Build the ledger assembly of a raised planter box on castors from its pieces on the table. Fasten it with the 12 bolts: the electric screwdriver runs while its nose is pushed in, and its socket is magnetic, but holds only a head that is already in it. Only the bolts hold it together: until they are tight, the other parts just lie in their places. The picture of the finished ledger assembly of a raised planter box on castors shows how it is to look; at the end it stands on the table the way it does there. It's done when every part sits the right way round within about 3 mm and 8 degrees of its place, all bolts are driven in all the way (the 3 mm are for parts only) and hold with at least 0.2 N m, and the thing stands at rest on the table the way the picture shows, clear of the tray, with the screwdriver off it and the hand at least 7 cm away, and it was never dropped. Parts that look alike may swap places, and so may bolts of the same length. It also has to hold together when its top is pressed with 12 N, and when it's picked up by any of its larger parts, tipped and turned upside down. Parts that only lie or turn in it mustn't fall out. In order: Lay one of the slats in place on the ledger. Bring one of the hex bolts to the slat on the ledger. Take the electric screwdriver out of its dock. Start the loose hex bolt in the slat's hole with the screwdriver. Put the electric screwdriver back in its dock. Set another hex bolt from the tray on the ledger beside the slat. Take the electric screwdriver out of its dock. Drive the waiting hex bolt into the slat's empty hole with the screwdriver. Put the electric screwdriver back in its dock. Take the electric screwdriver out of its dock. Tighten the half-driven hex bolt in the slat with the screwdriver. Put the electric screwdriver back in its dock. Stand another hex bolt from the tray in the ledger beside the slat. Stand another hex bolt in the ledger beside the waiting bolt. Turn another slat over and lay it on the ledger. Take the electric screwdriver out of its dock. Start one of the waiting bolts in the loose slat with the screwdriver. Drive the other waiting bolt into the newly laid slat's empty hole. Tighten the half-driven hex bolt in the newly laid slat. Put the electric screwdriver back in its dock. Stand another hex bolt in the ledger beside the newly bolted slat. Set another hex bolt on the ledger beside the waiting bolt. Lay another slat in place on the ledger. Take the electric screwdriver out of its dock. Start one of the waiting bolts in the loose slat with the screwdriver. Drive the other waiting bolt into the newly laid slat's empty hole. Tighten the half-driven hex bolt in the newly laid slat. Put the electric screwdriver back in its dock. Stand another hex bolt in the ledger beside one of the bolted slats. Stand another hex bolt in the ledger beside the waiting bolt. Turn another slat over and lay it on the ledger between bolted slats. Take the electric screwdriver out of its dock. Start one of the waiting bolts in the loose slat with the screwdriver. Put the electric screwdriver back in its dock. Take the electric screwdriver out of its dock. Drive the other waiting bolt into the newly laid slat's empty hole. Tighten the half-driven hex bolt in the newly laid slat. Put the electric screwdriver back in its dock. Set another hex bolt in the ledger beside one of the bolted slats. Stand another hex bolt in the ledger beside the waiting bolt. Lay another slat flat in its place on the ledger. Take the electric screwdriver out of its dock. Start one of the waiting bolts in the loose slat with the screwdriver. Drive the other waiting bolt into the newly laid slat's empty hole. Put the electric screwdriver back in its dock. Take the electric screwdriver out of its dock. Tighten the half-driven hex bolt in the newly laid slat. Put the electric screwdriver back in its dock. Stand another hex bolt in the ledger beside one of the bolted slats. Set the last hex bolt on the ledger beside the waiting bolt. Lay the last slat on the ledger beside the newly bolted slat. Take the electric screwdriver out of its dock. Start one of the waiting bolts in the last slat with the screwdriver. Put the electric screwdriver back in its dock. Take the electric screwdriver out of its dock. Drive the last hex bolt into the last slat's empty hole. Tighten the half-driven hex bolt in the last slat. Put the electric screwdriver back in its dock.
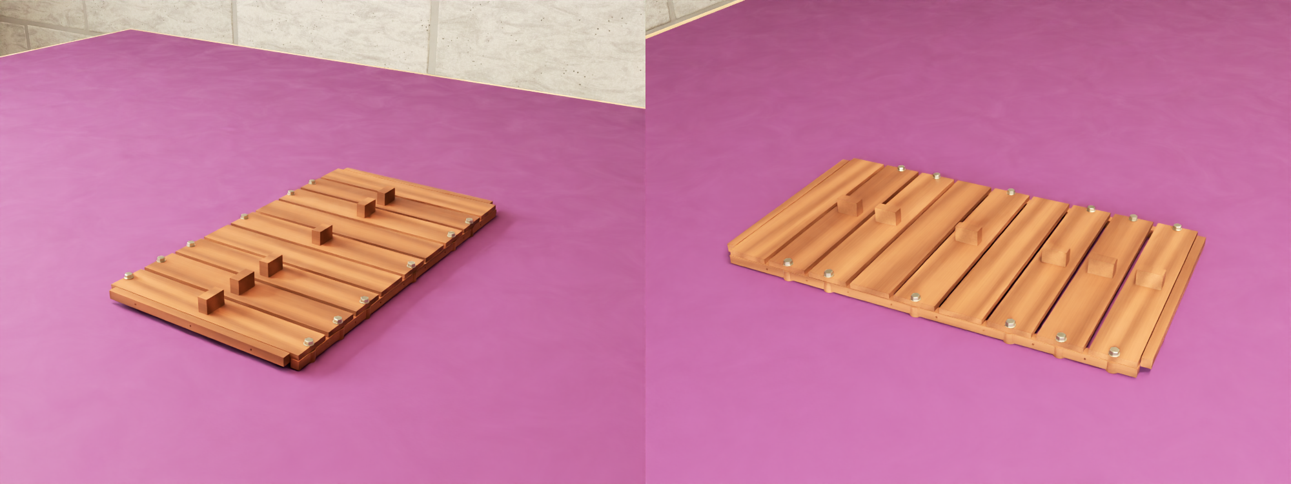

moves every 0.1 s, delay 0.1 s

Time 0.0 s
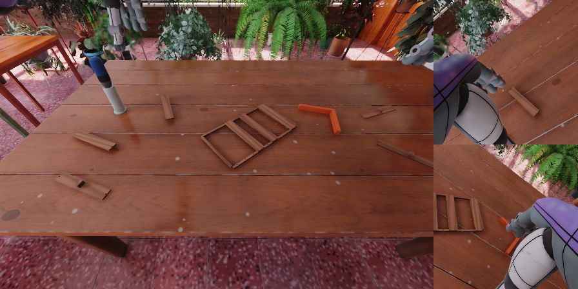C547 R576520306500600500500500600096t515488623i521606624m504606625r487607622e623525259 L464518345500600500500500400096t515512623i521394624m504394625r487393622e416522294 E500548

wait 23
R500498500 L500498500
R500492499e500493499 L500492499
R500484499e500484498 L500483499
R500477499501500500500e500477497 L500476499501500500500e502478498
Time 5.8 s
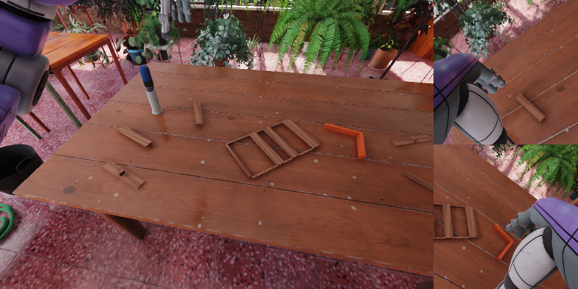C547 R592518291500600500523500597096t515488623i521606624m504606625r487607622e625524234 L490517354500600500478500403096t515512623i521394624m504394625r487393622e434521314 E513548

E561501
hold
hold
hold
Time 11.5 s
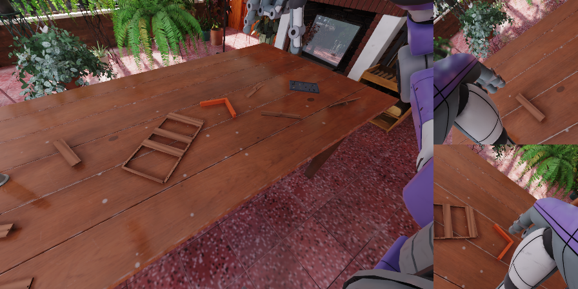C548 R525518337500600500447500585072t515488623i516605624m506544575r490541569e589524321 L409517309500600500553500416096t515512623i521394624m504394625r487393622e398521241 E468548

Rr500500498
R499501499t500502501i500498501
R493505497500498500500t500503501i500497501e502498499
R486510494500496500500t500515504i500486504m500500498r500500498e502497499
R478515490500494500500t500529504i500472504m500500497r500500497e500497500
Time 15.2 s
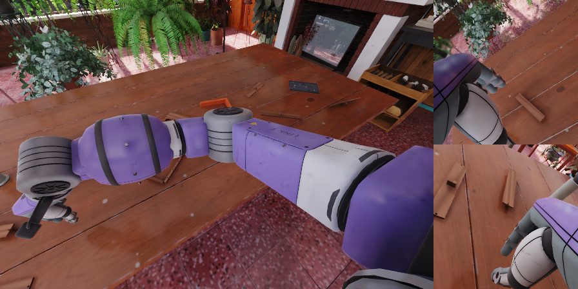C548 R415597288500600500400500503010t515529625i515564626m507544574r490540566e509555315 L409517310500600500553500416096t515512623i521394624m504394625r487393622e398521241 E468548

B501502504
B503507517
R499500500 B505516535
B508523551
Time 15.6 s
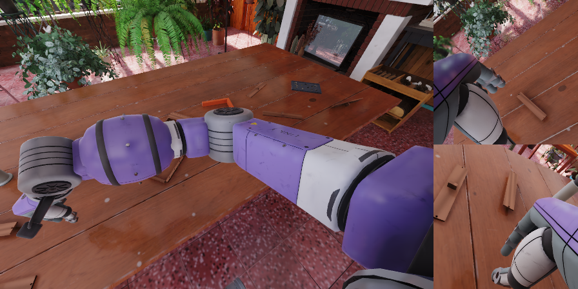C548 R415597288500600500400500502010t515529625i515564626m507544574r490540566e509555315 L409517309500600500554500416096t515512623i521394624m504394625r487393622e397521240 E468548

B509527559
B509528560
B508524552
B506517539
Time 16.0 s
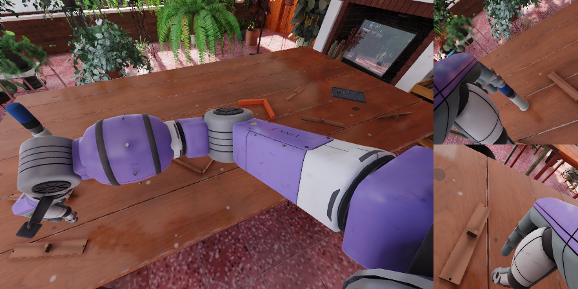C548 R415597288500600500400500503010t515529625i515564626m507544574r490540566e509555315 L409517310500600500554500416096t515512623i521394624m504394625r487393622e398521241 E468548

B503508520
hold
hold
hold
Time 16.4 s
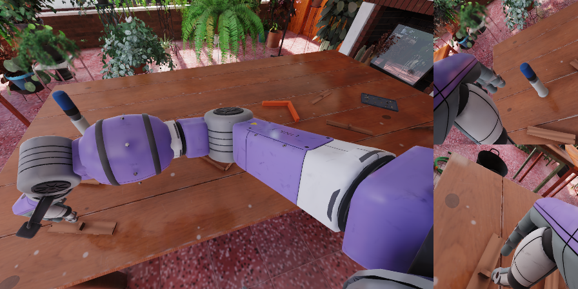C548 R415597288500600500400500503010t515529625i515564626m507544574r490540566e509555315 L409517310500600500553500415096t515512623i521394624m504394625r487393622e398521241 E468548

hold
hold
hold
hold
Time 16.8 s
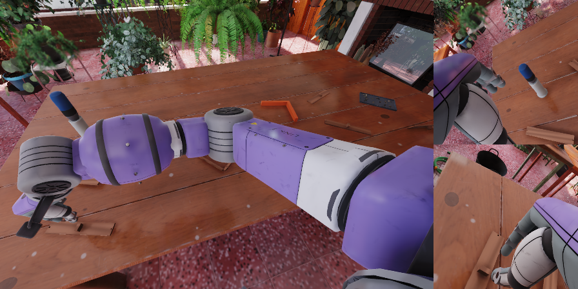C548 R415597288500600500400500503010t515529625i515564626m507544574r490540566e509555315 L409517310500600500553500415096t515512623i521394624m504394625r487393622e398521241 E468548

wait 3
E506500
E527502
E557504
E583506
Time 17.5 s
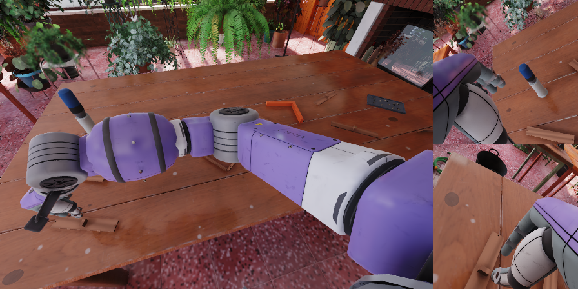C548 R418597293500600500400500508010t515529625i515564626m507544574r490540566e514555315 L413517315500600500549500413096t515512623i521394624m504394625r487393622e398521247 E471548

E593507
E582506
E553504
hold
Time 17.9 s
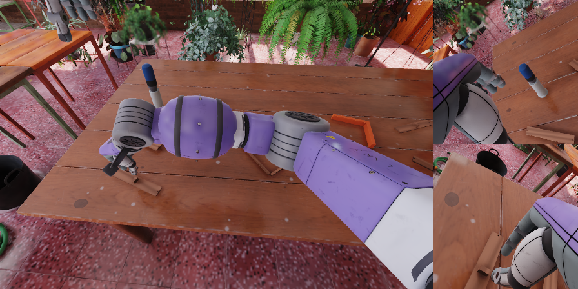C549 R445596320500600500410500543010t515529625i515564626m507544574r490540566e542554306 L448516342500600500514500401096t515512623i521394624m504394625r487393622e410520284 E492550

hold
hold
hold
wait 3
R500497500
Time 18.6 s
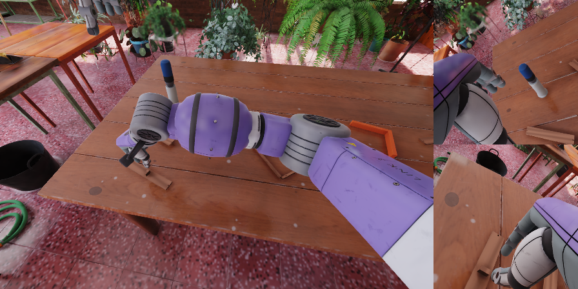C550 R449596323500600500412500548010t515529625i515564626m507544574r490540566e545554304 L454516345500600500509500400096t515512623i521394624m504394625r487393622e413520289 E495550

R500493500
R501498501
R501513501
R501523501
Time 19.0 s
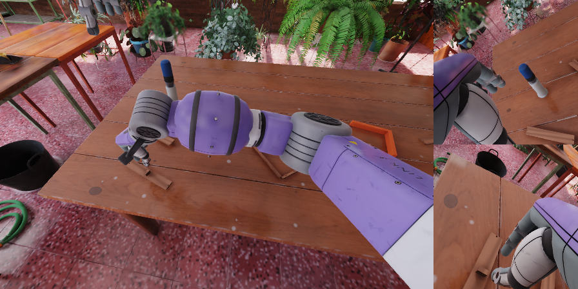C550 R449596323500600500412500548010t515529625i515564626m507544574r490540566e546553304 L454516345500600500509500400096t515512623i521394624m504394625r487393622e413520289 E495550

R501521501
R501515501
hold
hold
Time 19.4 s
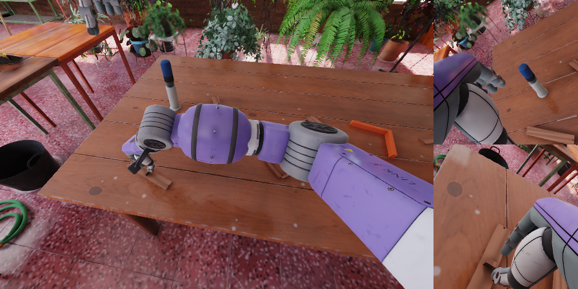C550 R450604324500600500412500548010t515529625i515564626m507544574r490540566e546557303 L454516345500600500509500400096t515512623i521394624m504394625r487393622e413520289 E495550

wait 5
R500501500
R499504500
R498506499500500499500
R498506499
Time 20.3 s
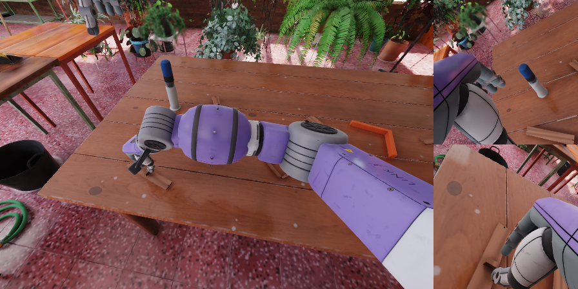C550 R450604324500600500412500548010t515529625i515564626m507544574r490540566e546558303 L454516345500600500509500400096t515512623i521394624m504394625r487393622e413520289 E495550

R499505499
R499505499
R499506499
R499506500501500499500
